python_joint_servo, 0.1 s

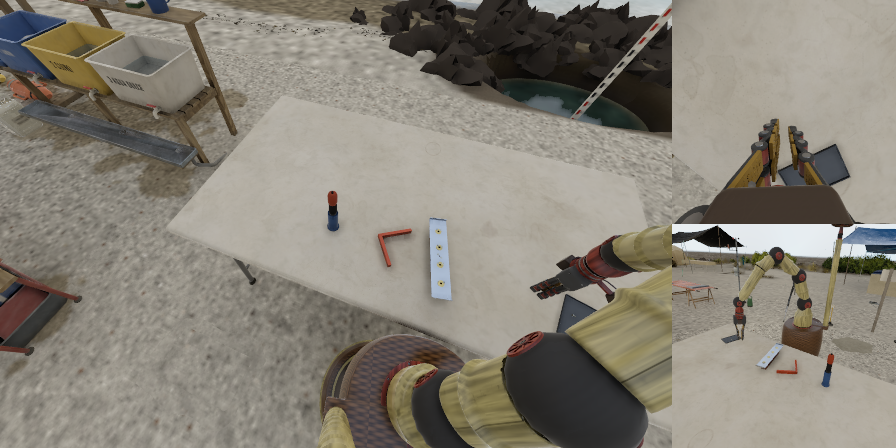R joints 48 18 25 101 1 34 -88, 393 -404 76, 3 -2 -100, 63 -78 4, 14. Torso joints 146. Base. Camera 44 197 864, 52 9 -85, 16 -99 0
arm.servo_j([0.842, 0.312, 0.438, 1.762, 0.009, 0.592, -1.533])
arm.gripper.move(0.014)
torso.move(0.146)
base.move(0.000, 0.000, 0.000)

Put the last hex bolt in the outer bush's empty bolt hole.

arm.servo_j([0.892, 0.354, 0.427, 1.713, 0.002, 0.618, -1.737])
